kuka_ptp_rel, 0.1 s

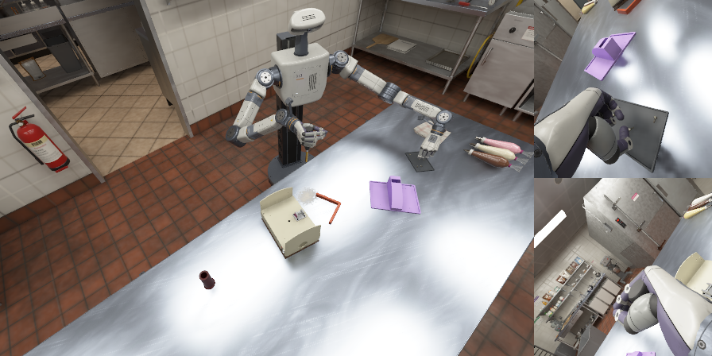R joints 40 43 -30 123 10 -48 134, 620 -150 381, 61 79 2, 79 -61 4, 0, tips 15 30 122, 20 38 120, 5 36 119, -10 39 74, -22 37 72. L joints 53 43 -27 40 83 -82 -78, 625 472 29, 0 -1 -100, -54 84 0, 4, tips 17 -33 106, 18 -60 108, 7 -43 74, -10 -40 66, -21 -39 59. Torso joints 631. Base. Camera 1346 -597 1075, -64 17 -75, 32 94 -7

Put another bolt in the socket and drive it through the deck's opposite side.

; hold
